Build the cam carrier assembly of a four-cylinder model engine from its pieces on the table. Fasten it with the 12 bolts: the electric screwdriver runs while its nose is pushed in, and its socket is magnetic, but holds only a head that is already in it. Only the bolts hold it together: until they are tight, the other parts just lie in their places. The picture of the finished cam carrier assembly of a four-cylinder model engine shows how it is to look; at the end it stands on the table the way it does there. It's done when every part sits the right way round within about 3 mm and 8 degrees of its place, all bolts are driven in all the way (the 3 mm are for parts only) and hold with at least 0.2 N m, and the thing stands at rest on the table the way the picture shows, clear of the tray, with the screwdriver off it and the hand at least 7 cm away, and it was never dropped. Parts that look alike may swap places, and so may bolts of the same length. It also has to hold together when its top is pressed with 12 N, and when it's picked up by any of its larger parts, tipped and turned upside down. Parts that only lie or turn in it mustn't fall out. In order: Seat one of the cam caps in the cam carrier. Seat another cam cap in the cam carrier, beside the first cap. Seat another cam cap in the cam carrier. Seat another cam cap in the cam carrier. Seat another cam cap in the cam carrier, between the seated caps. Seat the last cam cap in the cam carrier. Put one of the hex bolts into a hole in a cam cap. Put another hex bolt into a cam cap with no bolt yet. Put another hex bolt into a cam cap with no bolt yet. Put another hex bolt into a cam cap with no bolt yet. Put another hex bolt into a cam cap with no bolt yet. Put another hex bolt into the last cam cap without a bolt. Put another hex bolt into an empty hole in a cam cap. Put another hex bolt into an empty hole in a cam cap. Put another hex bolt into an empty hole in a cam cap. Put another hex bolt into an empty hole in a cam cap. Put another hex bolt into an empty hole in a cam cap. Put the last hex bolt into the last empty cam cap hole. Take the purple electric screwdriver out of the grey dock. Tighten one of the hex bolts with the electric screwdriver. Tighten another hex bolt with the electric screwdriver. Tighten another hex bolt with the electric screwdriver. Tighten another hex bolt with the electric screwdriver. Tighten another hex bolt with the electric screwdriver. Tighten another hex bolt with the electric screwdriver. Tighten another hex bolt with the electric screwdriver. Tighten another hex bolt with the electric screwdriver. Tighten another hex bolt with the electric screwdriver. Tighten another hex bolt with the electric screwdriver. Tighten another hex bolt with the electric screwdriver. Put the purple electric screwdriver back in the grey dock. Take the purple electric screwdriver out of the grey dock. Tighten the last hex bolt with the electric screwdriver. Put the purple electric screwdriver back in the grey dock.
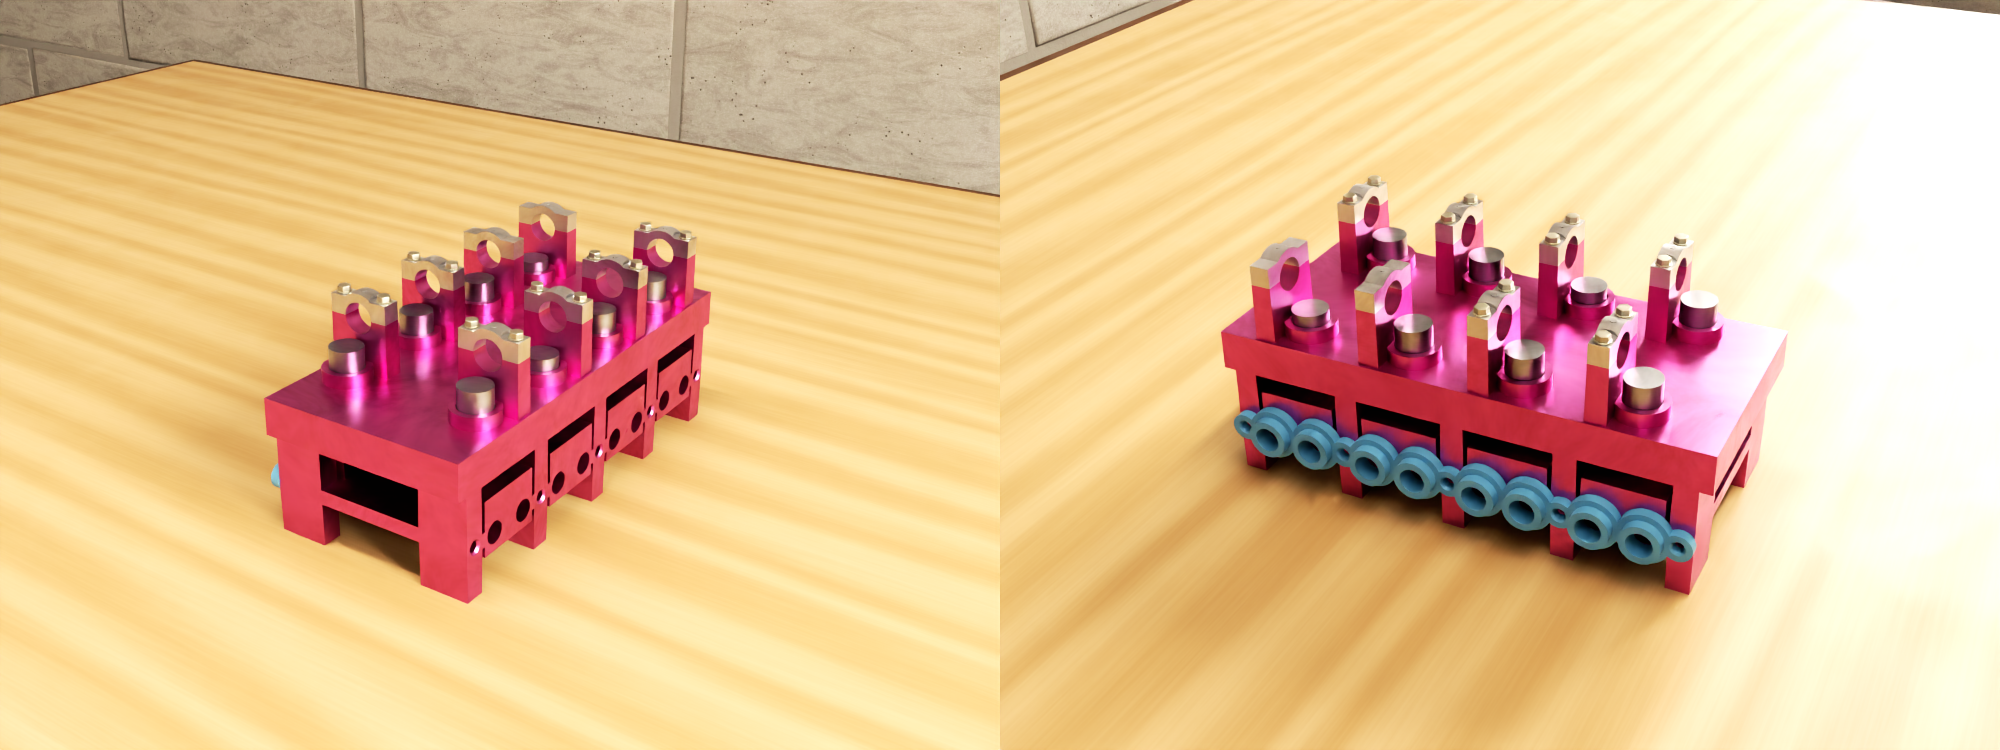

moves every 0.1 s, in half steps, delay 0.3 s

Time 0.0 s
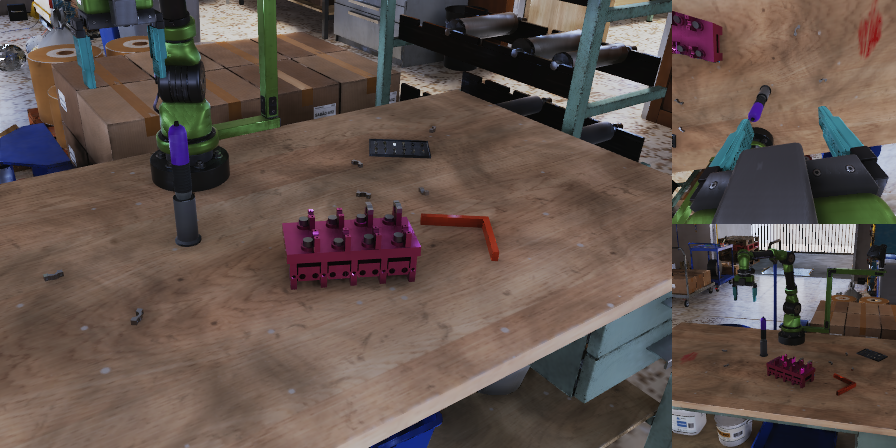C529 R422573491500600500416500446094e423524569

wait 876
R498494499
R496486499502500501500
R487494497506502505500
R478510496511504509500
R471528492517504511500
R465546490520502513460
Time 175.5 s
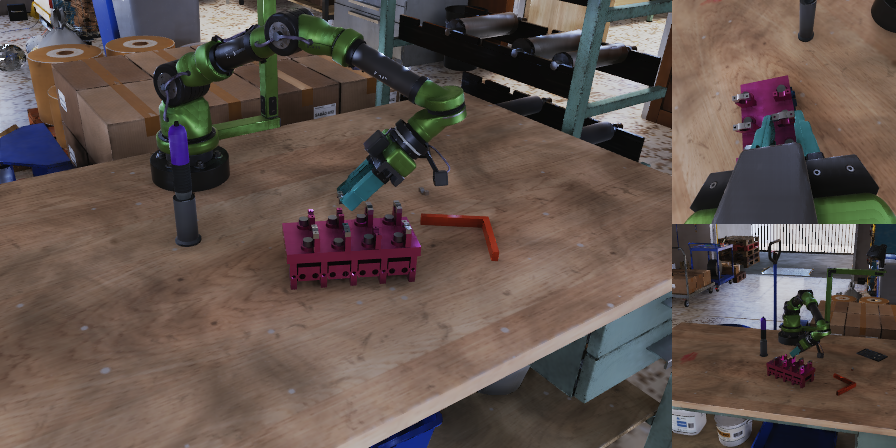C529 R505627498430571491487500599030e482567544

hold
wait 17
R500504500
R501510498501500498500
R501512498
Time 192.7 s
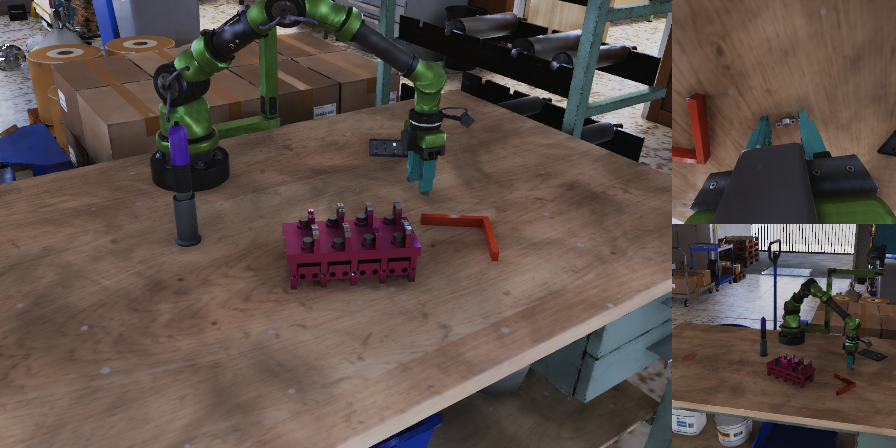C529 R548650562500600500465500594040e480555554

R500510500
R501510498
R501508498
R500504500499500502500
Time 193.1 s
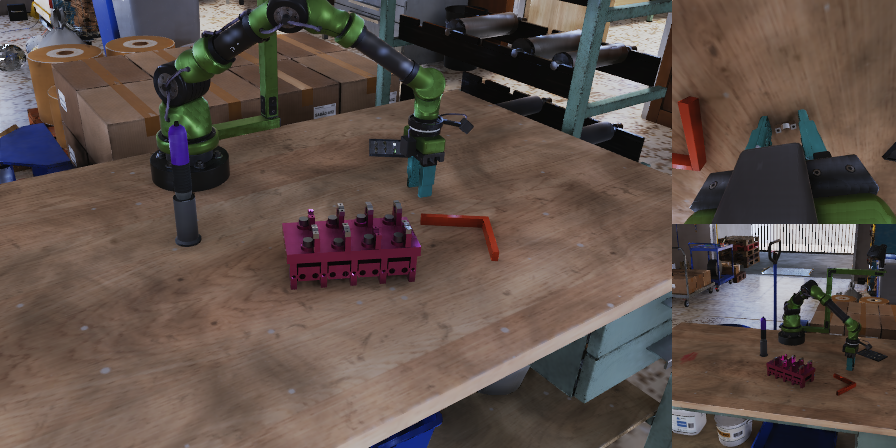C529 R548653562500600500465500594040e481557553

hold
R500502500
hold
hold
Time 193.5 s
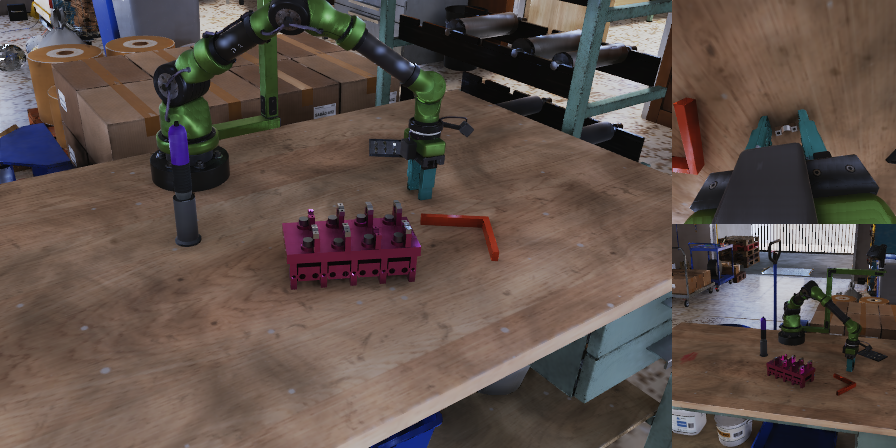C529 R548654562499600499465500594040e481558553

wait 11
R500500500500500500496
hold
hold
hold
hold
R500500500500500500496
hold
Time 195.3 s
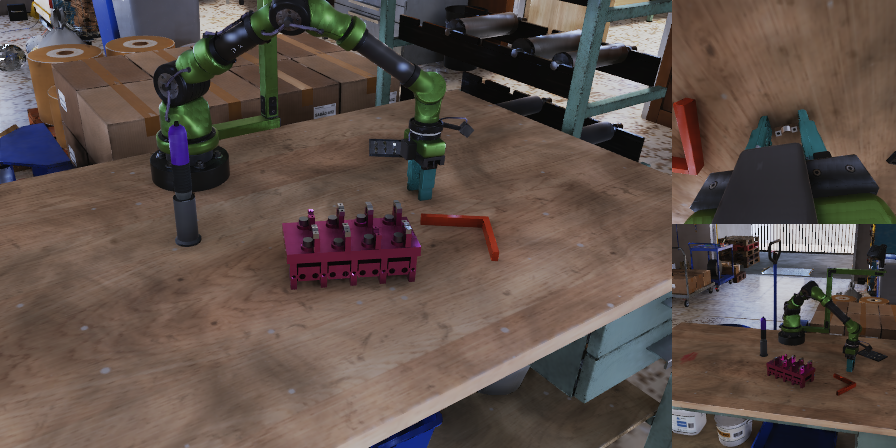C529 R548655562499600499465500594037e481558553

R500500500500500500496
hold
R500500500500500500496
hold
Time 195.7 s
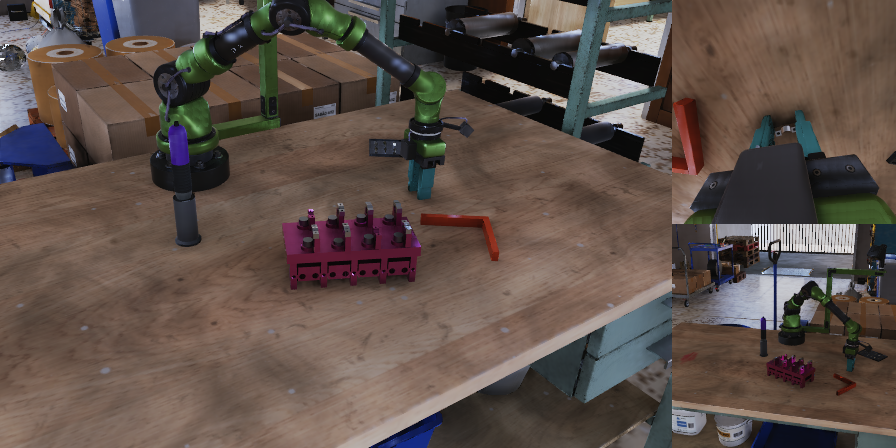C529 R548655562499600499465500594031e481558553

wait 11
R500496500
R499488502500498500500
R499482502497494500500
R497486500492488501500
R497492500484480500500
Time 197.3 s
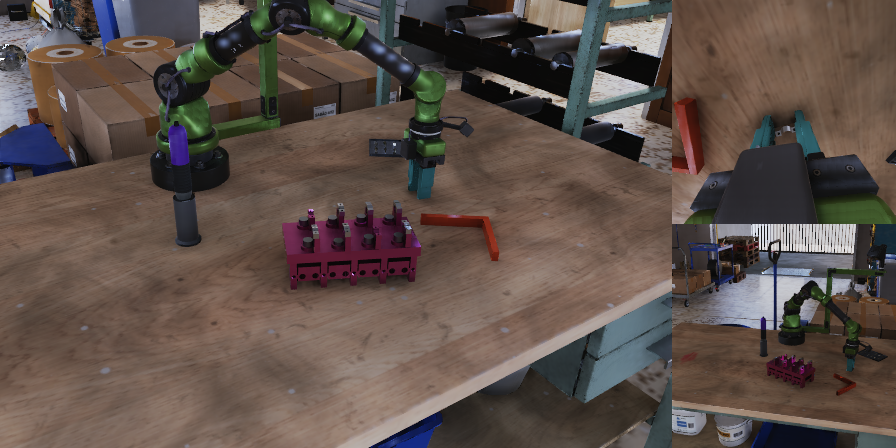C529 R548653562499600499464500593031e481557553

R497492500479470501500
R494492501475464503500
R493492499474460505500
R493492499472456503500
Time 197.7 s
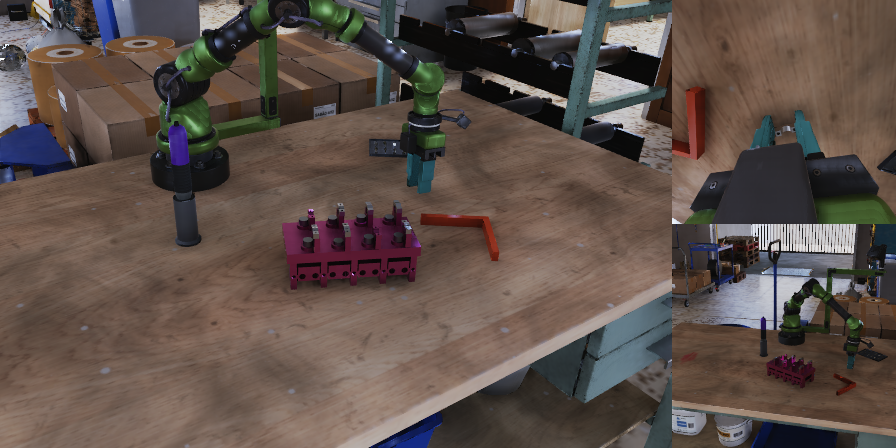C529 R547651562500599489451510586031e481555558

R492492501471454505500
R493492502472454506500
R492494501475454506500e494488521
R492494501475454506500
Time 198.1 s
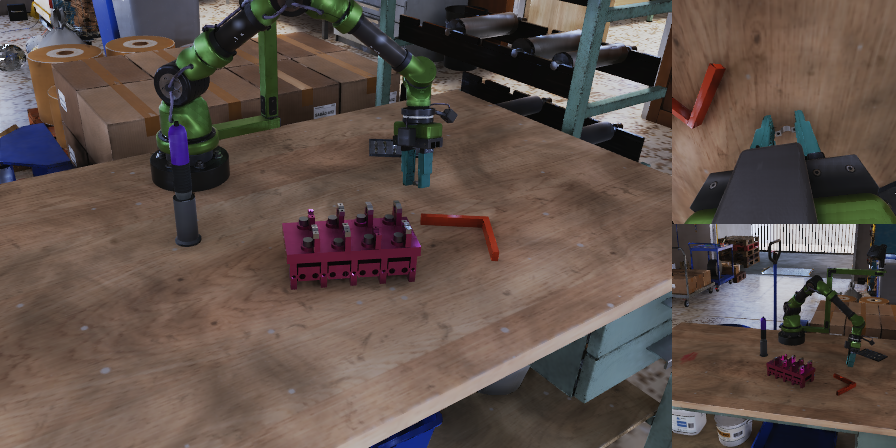C529 R545649562504595469426524562031e480551565

R492494501475454506500
R493494502475454506500
R493496502477454507500
R492496501477454507500
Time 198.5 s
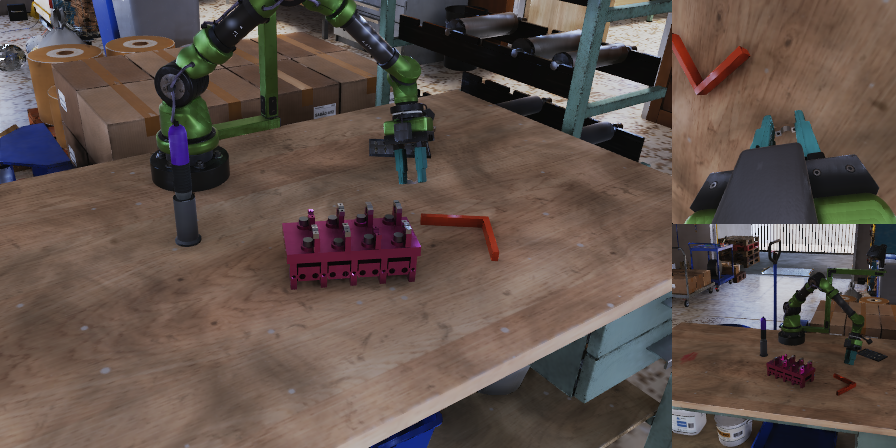C529 R544648562514588454408529528031e479548570

R492496501478454508500
R492496501478452508500
R492498501478452508500
R493500502478452508500
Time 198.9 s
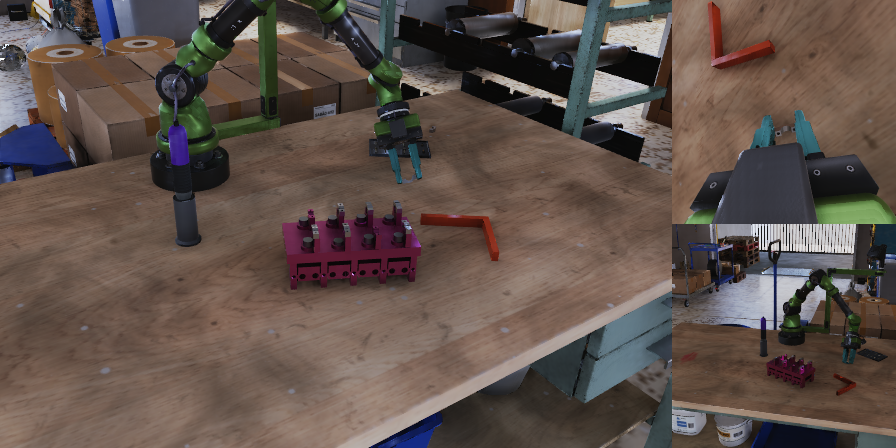C529 R542647563527580446404525489031e476545575

R493502502481452508500
R493504502481454508500
R493504502481456508500
R494506501484462508500
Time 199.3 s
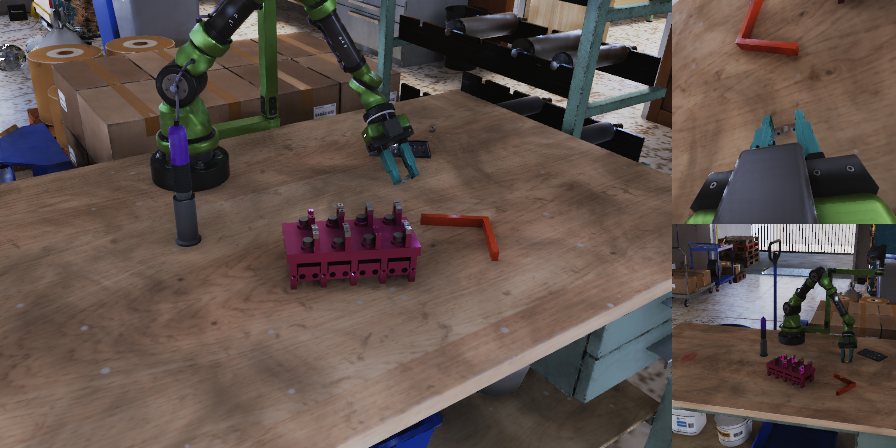C529 R540647563542574447414515451031e473542577

R496506499488470506500
R497506500492478504500
R497510500495486503500
R498512499498492503500
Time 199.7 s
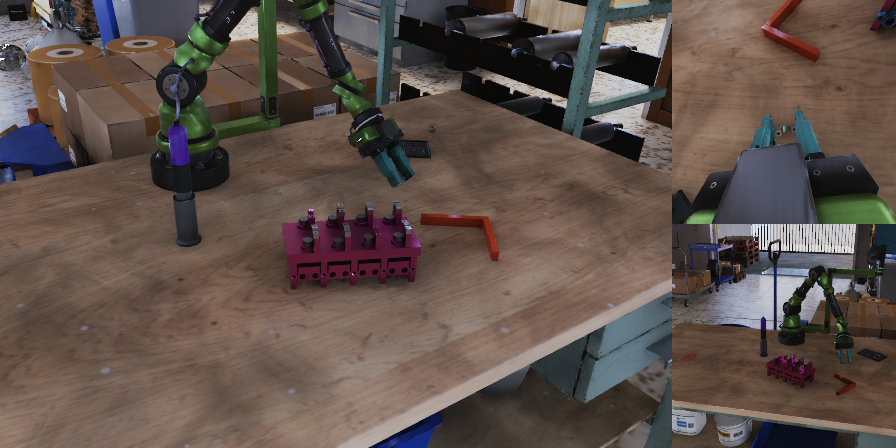C529 R539648563554570453433502426031e472541578

R498514499499496502500
R500512500
R500510500
R500506500
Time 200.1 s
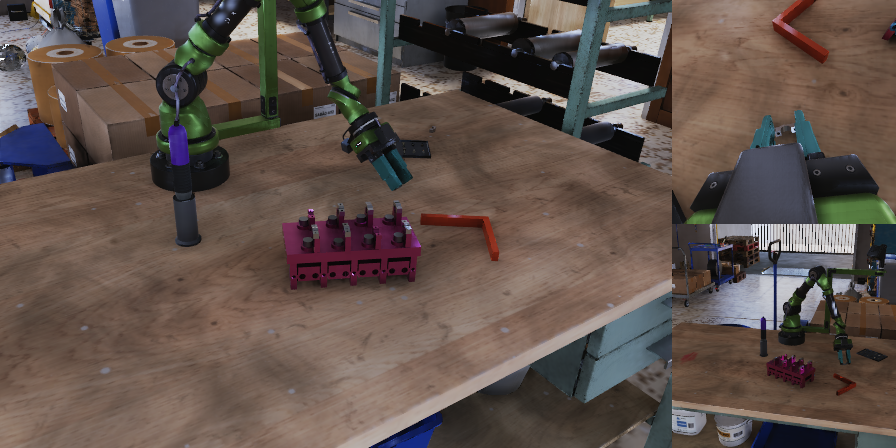C529 R539651563555570455437500422031e473542577

hold
hold
hold
hold
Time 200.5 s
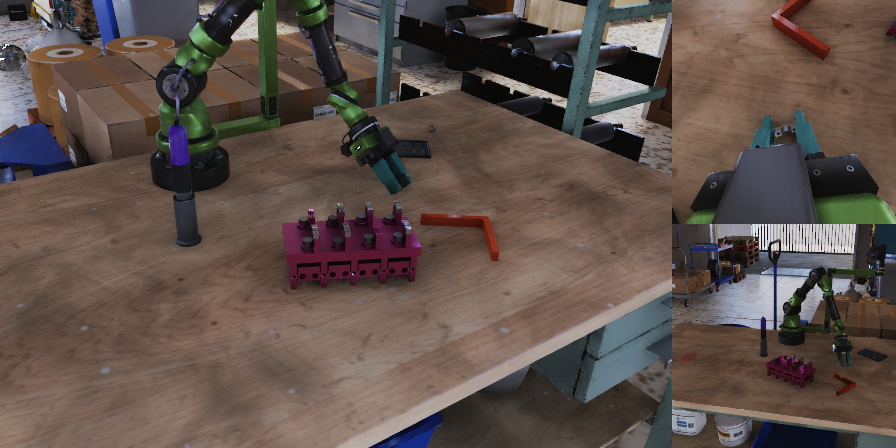C529 R539652563555570455437500423031e474543577

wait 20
R500500500500500500515
R500500500500500500509
hold
hold
hold
hold
hold
R500492500
R500484500501502498500
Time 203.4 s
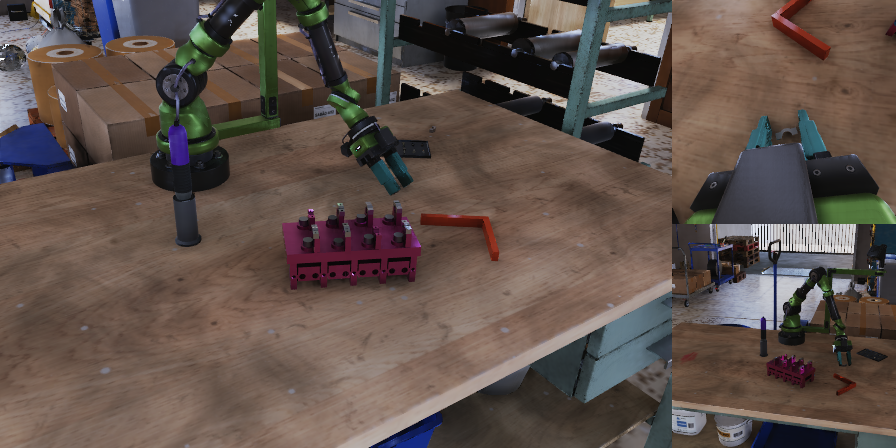C529 R539652563555570455437500423040e474543577

R498484499501510496500
R498492499501518493500
R499496502499528489500
R500498503498536486500e523518510
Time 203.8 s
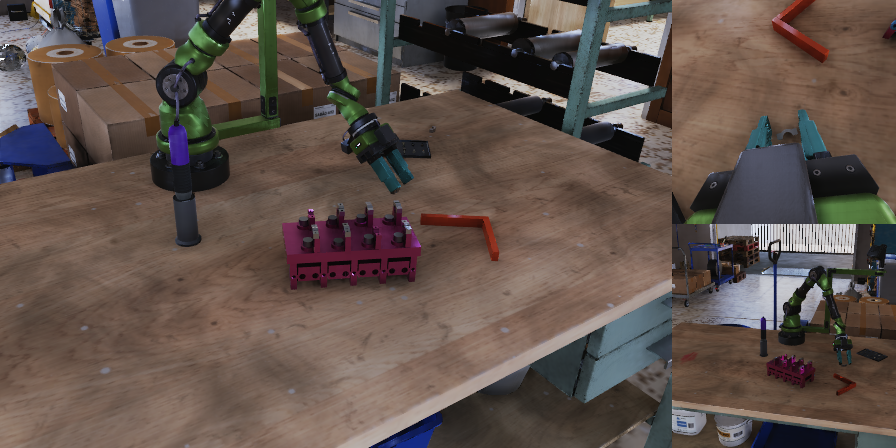C529 R538650563555569453434501425040e473541577

R500498503500542484500e526524503
R500498500501546483500e528528499
R499496502501550483500e528530499
R497496500501550483500
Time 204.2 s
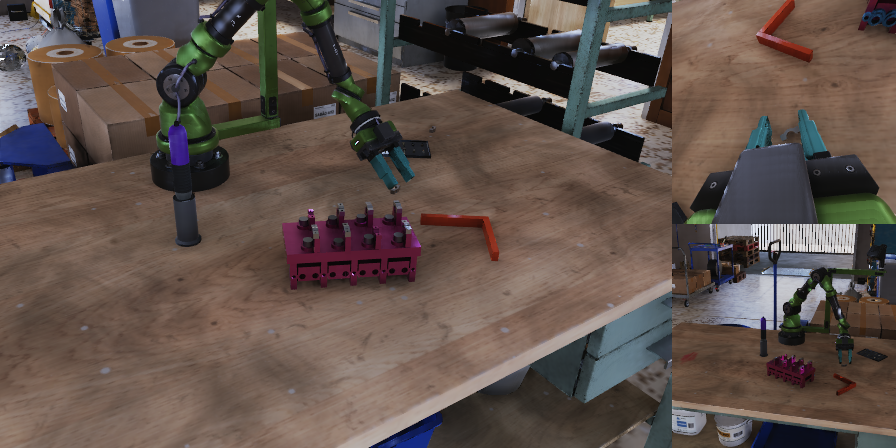C529 R538649563548564440418508444040e477545579

R497496500501550483500e528532504
R499496502500550484500e528534499
R499498502501550486500
R499498502501550486500e523534506
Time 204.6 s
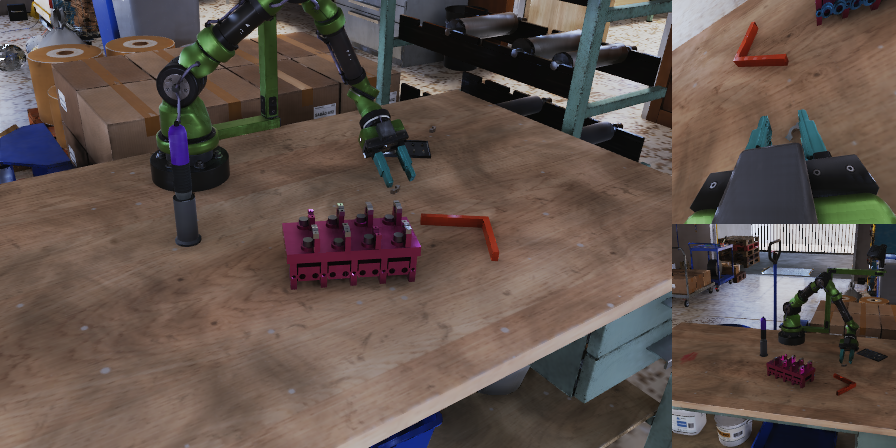C529 R538648563530559425405520478040e483551580

R499498502501550486500e524536496
R499498502503550487500
R499498502504550488500
R498498503503550490500
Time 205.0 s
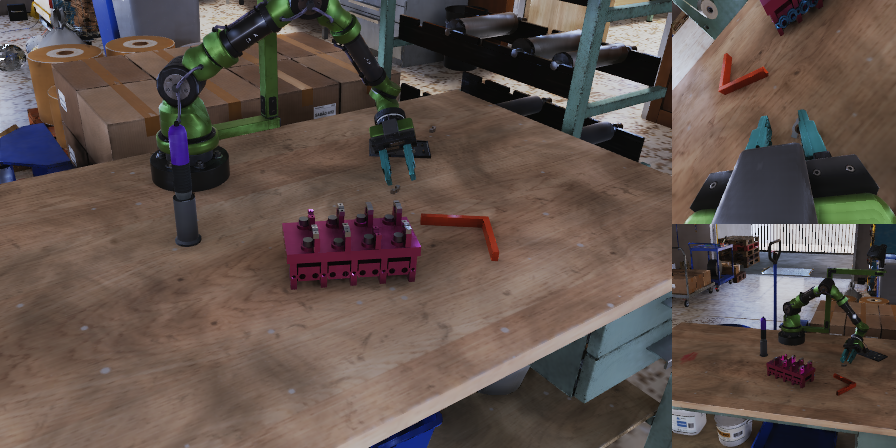C529 R538647564506558419406531515040e489559580

R497498500503550490500
R497498500503550490500
R499498502505552491500
R499498502506550492500
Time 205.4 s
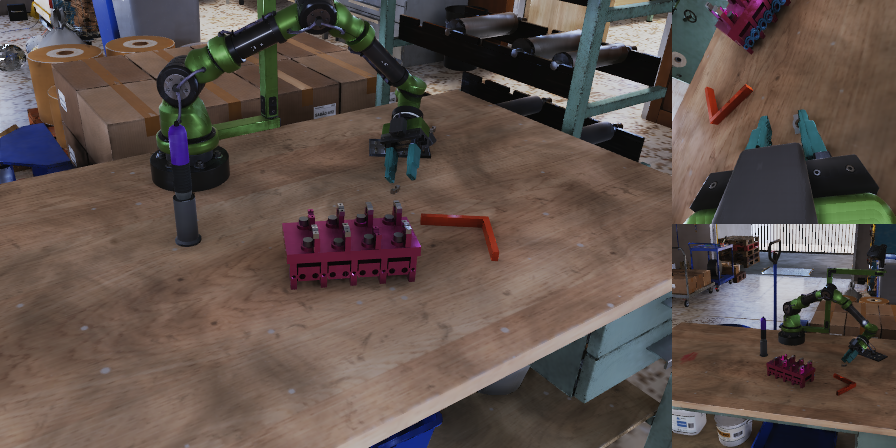C529 R537647564480561423421537550040e492566581

R499498502506550492500
R499498502506552492500
R497500500509552492500e510532477
R497500500511550493500
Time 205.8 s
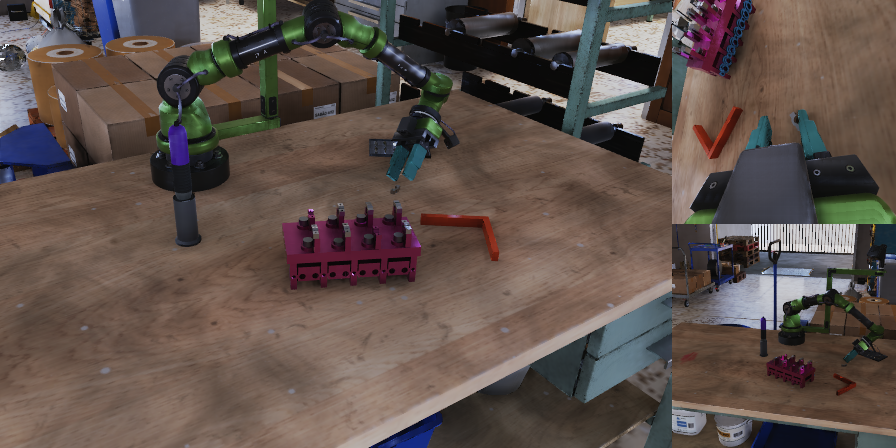C529 R537646565457566438449538577040e496573581

R497498500512550494500
R497498500514550495500
R497500500515550497500
R498500503517550498500
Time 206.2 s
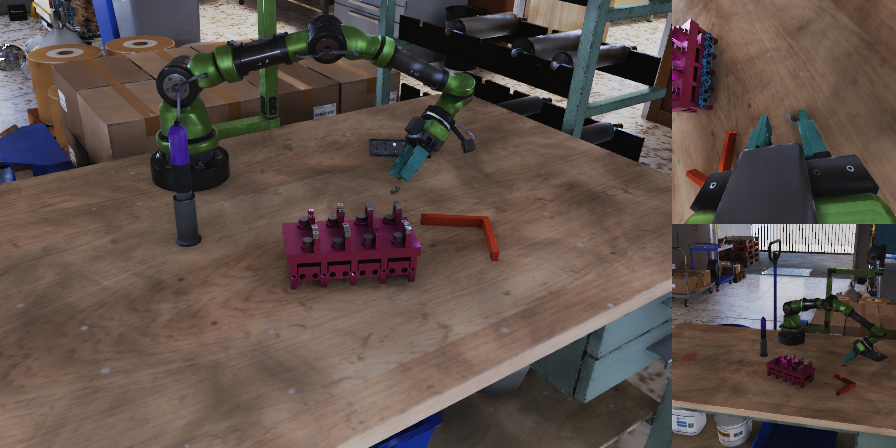C529 R536646565440573468489532594040e498579576

R498500503517548498500
R497500500518548499500
R497500500521548499500
R499500502522546497500
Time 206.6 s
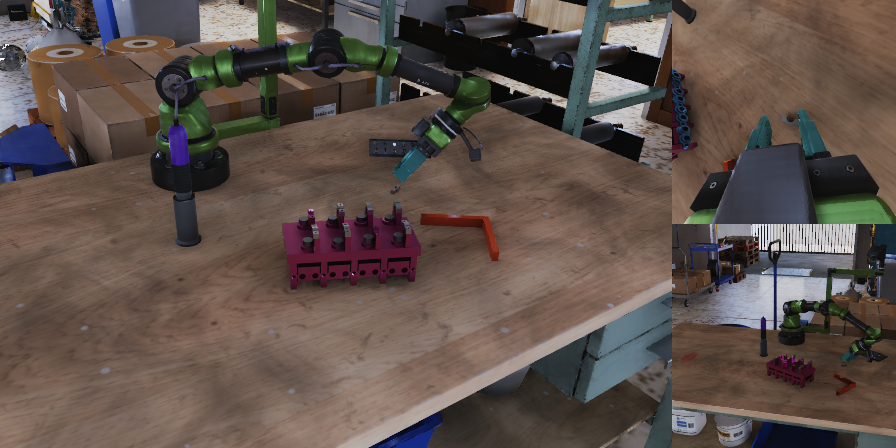C529 R536646566435576501525520595040e498583569

R499500502521538499500
R499502502518530499500
R499504502514522501500
R500502500510516500500
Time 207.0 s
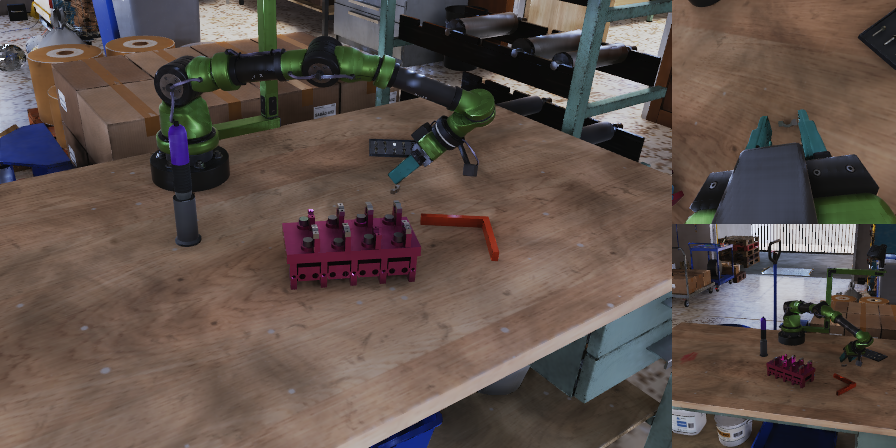C529 R536646566440574530552507585040e495584558

R500504500506510499500
R497506500503506500500
R497506500503502500500
R500502500
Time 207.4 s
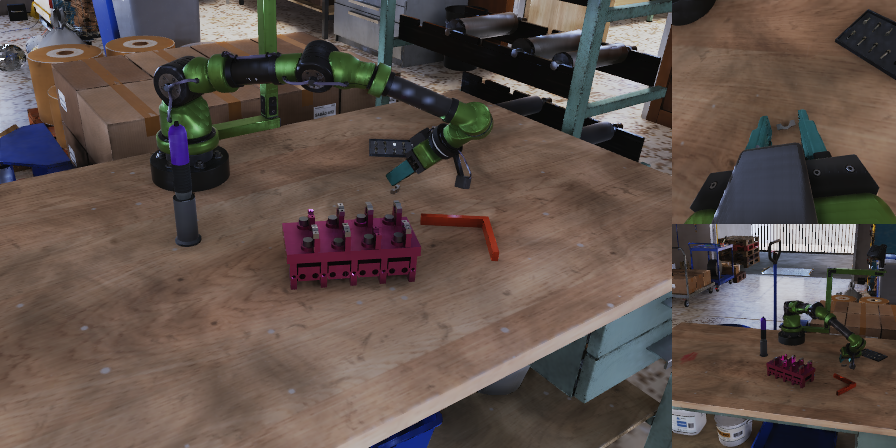C529 R535647566445571544562500578040e493584552

R501500498500500500500
hold
R500500500
hold
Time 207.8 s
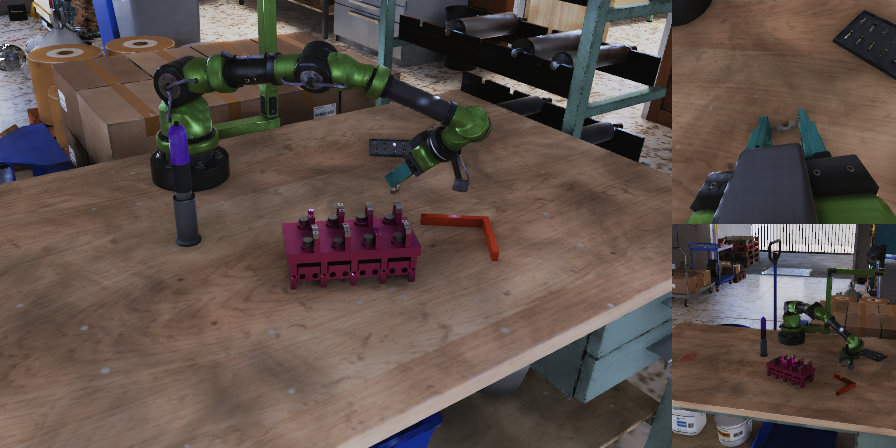C529 R535647566445571545563499578040e493584552

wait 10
R499502502500496500500
R496504502500490500500
R496506502500488500500
R497508500500488500500
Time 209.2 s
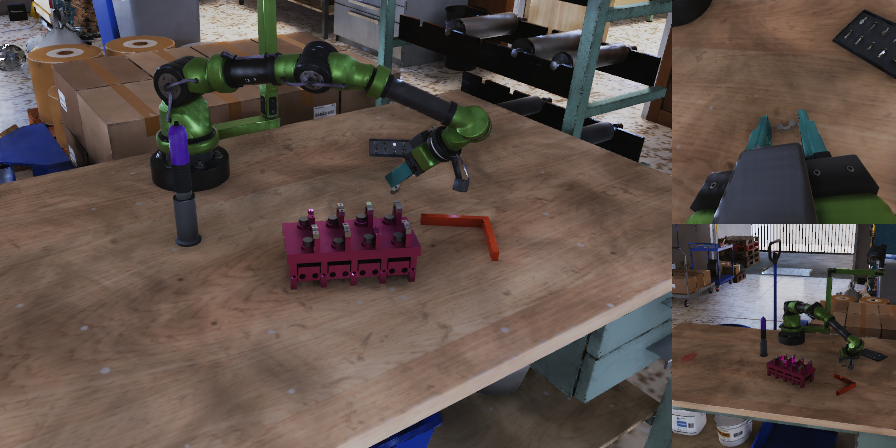C529 R535647566445571544562500578040e493584552

R496510502500488500500
R496510502500490500500
R499510502500494500500
R500510500
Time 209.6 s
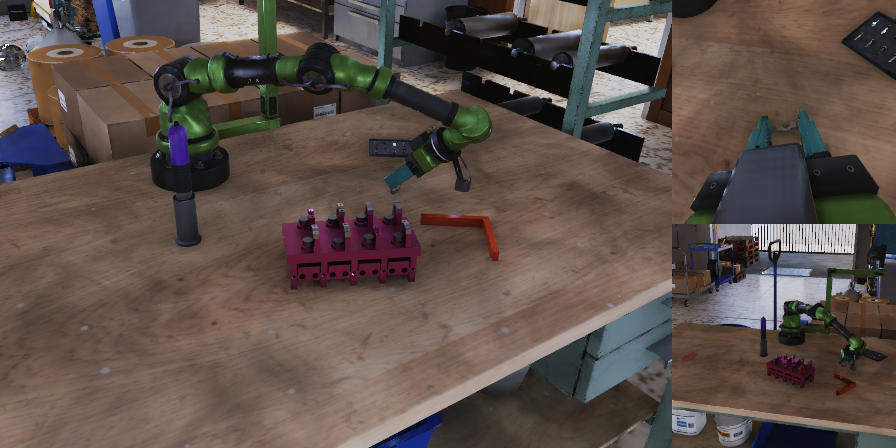C529 R534649566441571539555500584040e494586554

R500510500500498500500
R500510500
R500506500
R500504500
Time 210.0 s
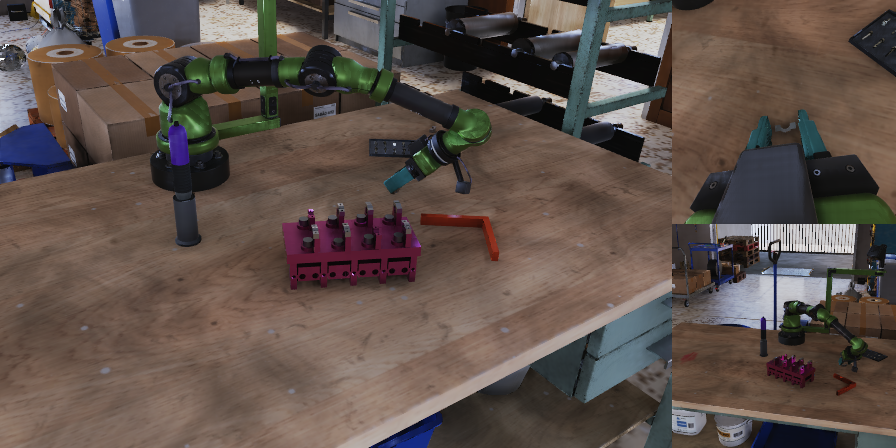C529 R534652567440571537552499585040e495587555

hold
R500502500
hold
hold
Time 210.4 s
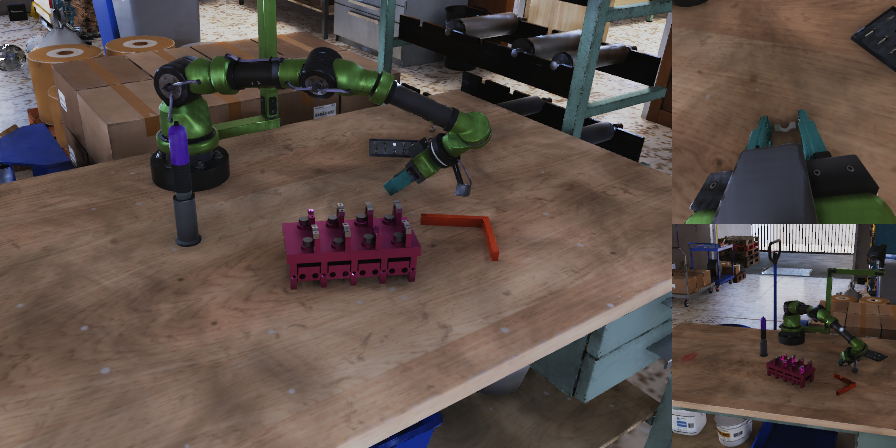C529 R534652566440571537552500585040e495588555

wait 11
R500500500500500500496
hold
hold
R500500500500500500496
hold
R500500500500500500496
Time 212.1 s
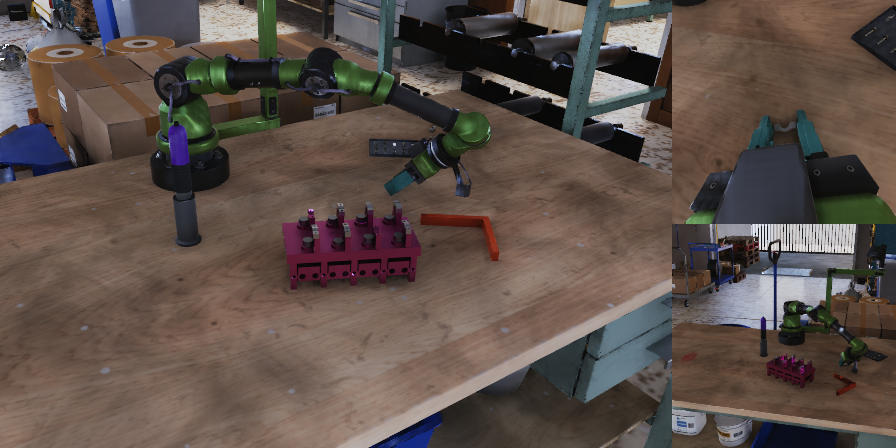C529 R534653566440571537552499585036e495588555

hold
R500500500500500500496
hold
hold
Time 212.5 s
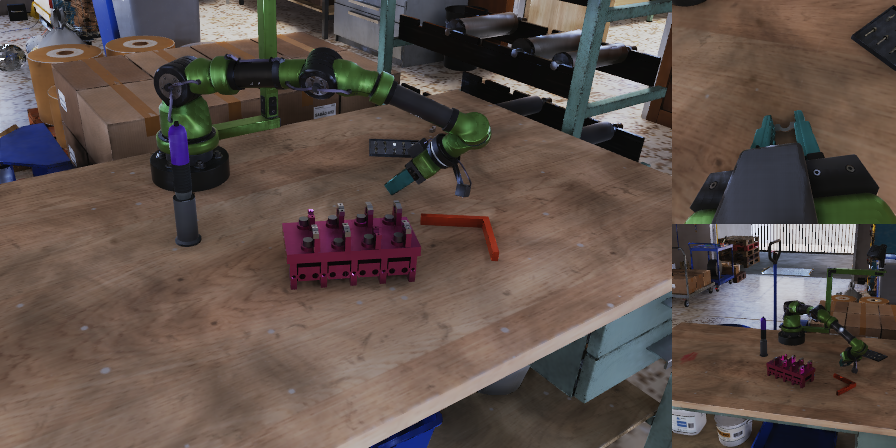C529 R534653566440571537552500585030e495588555

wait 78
R500494500
R501482498
R499472494502500497500
R499466489506498495500
R496464479511496489500
R492462468518492481500e470460457
R489458456523490470500
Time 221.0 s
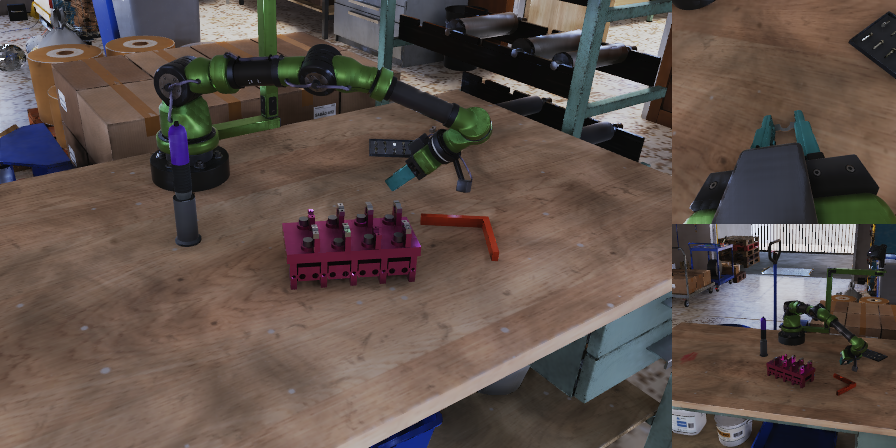C529 R534648566441571538552498585030e494584554

R489456443527488463500
R488454435527488455500
R484454429523490452500
R483454424518490451500
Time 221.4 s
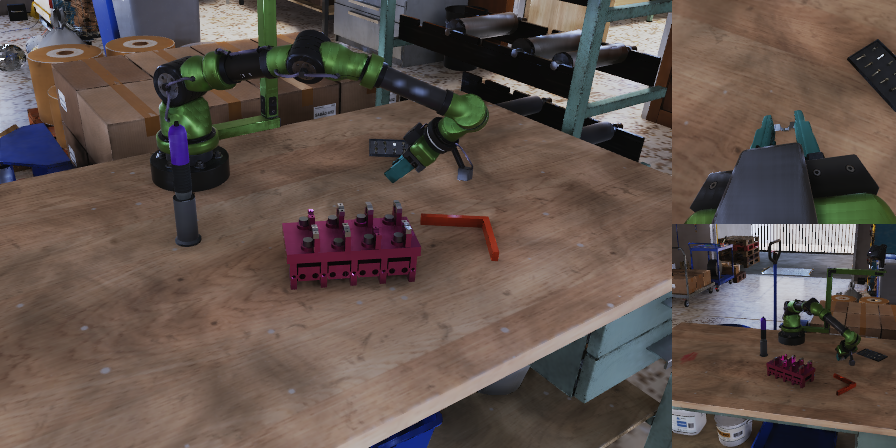C529 R532640558451575545544477587030e485574543

R484456419515492448500
R483458418511494447500e414468448
R481462417505494445500
R482464415499496446500
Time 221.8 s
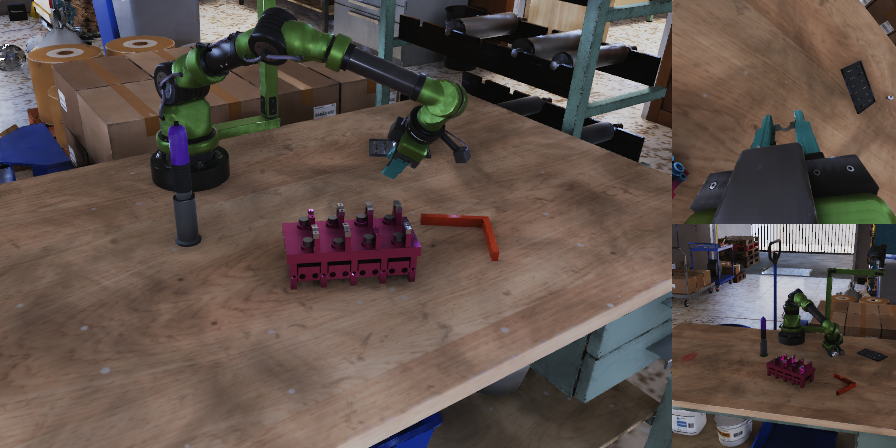C529 R529630542476580555523450584030e469563531

R485466415496500446500
R484470414491502447500
R482474412485502448500
R482476412478504450500e414492484
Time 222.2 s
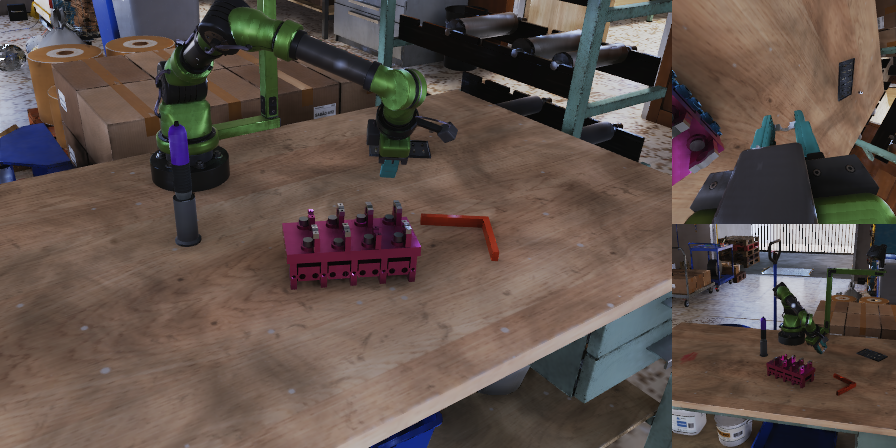C529 R525621523508582556498444583030e450558523

R482482412474508452500
R481490414470512457500
R482498415465514460500
R485508425465514467500
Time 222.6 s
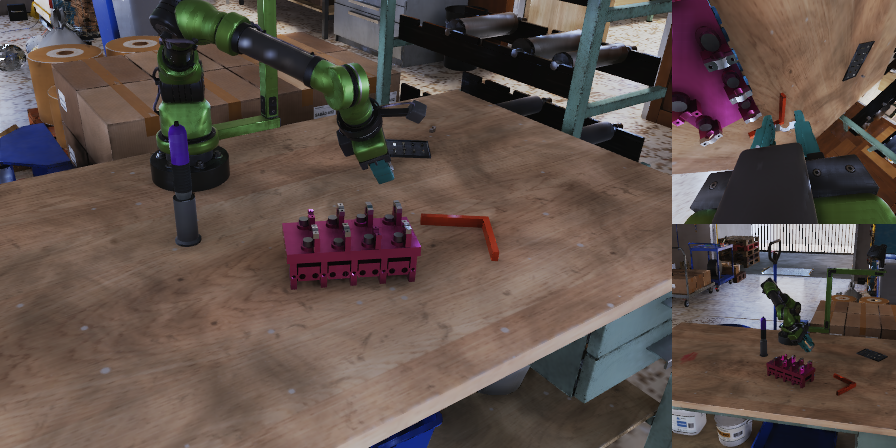C529 R522616504541579545480460589030e431556519

R487518439466514476500
R492528455474512485500e464512494
R495538471483508492500
R497540485492504497500
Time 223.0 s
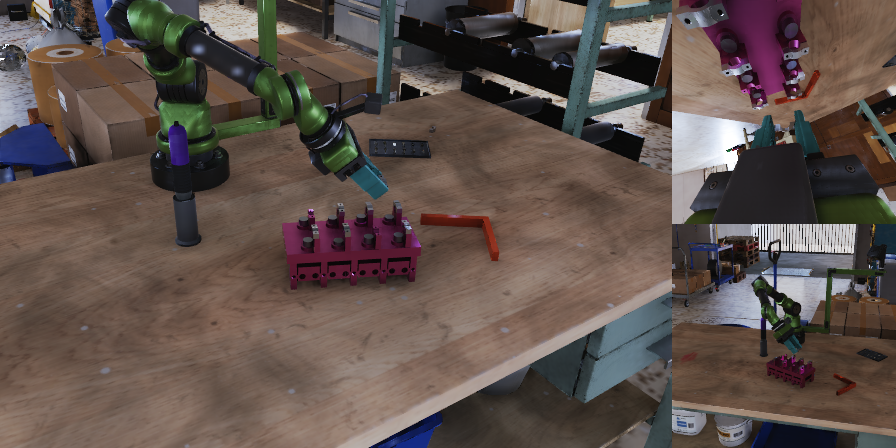C529 R518617486567572517483492598030e418555519

R498538496
R500530500
R500522503
R499514502
